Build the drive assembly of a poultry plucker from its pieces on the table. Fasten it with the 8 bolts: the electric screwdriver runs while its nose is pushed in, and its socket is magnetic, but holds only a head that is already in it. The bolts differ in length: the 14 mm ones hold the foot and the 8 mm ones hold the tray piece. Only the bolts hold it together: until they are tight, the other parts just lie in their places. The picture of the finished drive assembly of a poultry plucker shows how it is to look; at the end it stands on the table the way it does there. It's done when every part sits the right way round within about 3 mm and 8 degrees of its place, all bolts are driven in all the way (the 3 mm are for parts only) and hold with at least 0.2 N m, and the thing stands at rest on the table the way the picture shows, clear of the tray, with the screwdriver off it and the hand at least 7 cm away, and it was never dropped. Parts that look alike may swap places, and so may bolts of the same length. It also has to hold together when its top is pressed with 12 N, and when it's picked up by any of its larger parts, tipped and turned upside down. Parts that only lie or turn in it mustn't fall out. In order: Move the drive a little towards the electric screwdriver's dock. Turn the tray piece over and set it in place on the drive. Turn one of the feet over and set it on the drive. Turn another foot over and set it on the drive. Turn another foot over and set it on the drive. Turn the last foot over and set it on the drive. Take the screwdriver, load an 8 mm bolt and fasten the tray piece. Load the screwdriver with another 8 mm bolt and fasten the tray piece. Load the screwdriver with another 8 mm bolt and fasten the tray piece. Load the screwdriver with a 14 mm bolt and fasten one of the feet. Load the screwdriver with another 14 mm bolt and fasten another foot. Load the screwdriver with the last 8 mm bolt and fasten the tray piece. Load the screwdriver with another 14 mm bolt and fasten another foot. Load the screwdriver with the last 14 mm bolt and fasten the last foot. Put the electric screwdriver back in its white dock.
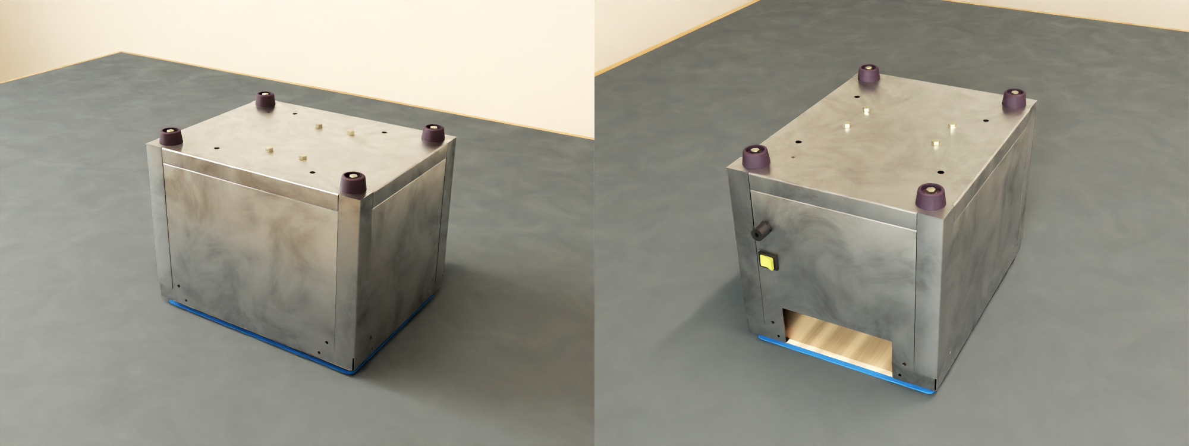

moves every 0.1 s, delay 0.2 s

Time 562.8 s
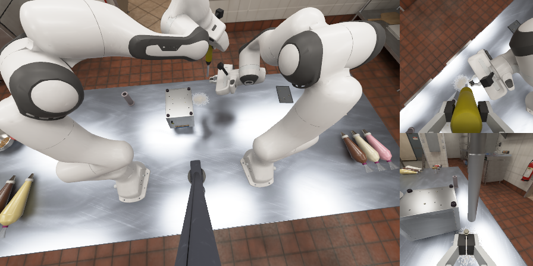C567 R515672405405527514515499599002e576564327 L514620409528589535578500437032e415564308

hold
hold
hold
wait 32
R499501502
R498500504
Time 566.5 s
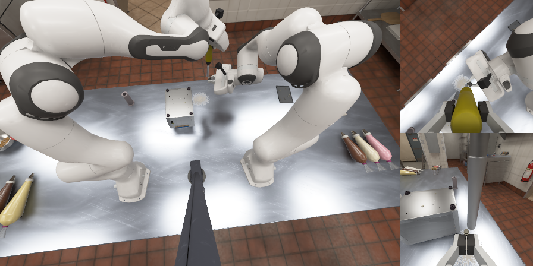C567 R513672406405527515515500599002e576564327 L514620409528589535578500437032e415564308

R497499505
R498497504
R499497502
R500496500
R500496499
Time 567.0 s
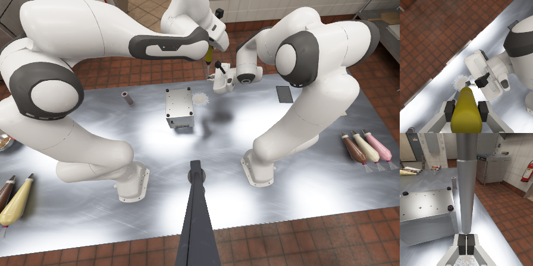C567 R512672407405527515515500599002e575564328 L514620409528589535578500437032e415564308

R500495500
R500494501
R500494501
R500494500
hold
